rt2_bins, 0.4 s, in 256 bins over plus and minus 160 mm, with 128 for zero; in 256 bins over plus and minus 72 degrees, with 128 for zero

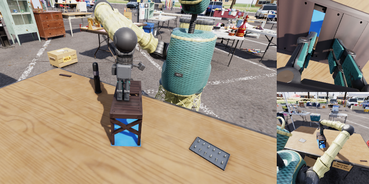R 766 -130 206, 2 -3 -100, 89 45 0, 37. Base. Camera 1244 162 564, -77 -36 -53, -45 89 5

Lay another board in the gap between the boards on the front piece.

0 129 128 131 128 128 128 171 128 128 128
